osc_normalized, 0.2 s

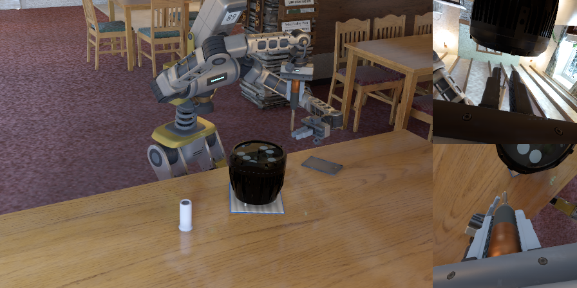R 455 37 366, 0 1 -100, -88 -48 -1, 31. L 458 72 205, -20 -98 -8, 98 -20 1, 13. Base. Camera 1382 -1405 991, -60 67 -44, 74 68 2

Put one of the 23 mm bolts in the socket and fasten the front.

[0.037, -0.142, 0.084, 0.000, -0.001, -0.079, 1.00, 0.028, 0.105, -0.011, 0.019, -0.129, -0.022, 0.74, 0.000, 0.000, 0.000]
